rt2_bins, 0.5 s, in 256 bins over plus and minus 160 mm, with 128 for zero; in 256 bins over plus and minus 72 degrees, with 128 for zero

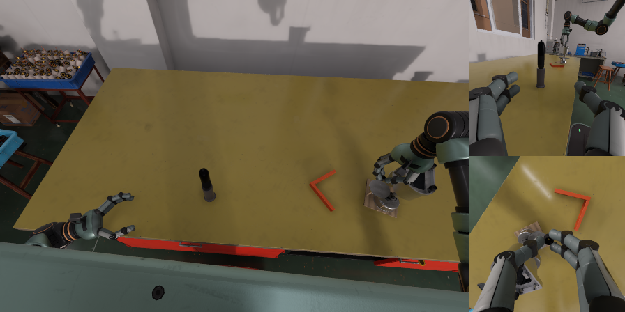R 458 -430 222, 0 1 -100, 65 76 1, 6, tips 0 -12 146, 12 11 147, -12 12 146. L 296 363 141, 42 -91 3, -91 -42 0, 89, tips 0 54 146, 12 -53 147, -12 -52 147. Base. Camera 121 7 799, 54 5 -84, 10 -100 0

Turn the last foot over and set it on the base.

0 168 72 140 128 128 187 255 128 128 128 128 128 128 128 128 128 128 128 128 128 128 128 74 128 128 128 128 128 128 128 128 128 128 128 128
